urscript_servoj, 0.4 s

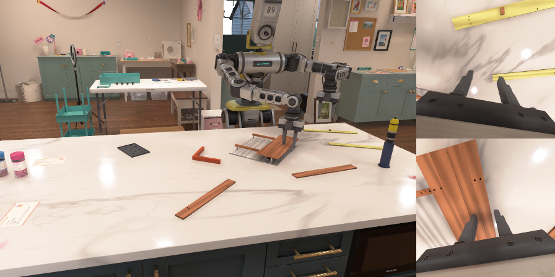R joints 70 3 -77 52 -113 87 -87, 543 -24 51, 0 0 -100, 72 69 0, 37. L joints 74 61 -76 114 -97 93 7, 400 260 143, 0 0 -100, 71 71 0, 54. Torso joints 386. Base. Camera 1767 -745 559, -91 23 -34, 24 97 2
servoj([1.2247, 0.0592, -1.3390, 0.9002, -1.9698, 1.5150, -1.5234]) # right
rq_move(168) # right
servoj([1.2914, 1.0671, -1.3295, 1.9911, -1.6982, 1.6203, 0.1222]) # left
rq_move(131) # left
set_torso([0.386])
set_base([0.000, 0.000, 0.0000])

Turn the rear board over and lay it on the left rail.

servoj([1.2255, 0.0664, -1.3034, 0.9259, -1.9904, 1.5487, -1.5173]) # right
servoj([1.2906, 1.0671, -1.3246, 1.9625, -1.6986, 1.6205, 0.1680]) # left
rq_move(70) # left
set_torso([0.385])
set_base([0.000, 0.000, -0.0001])
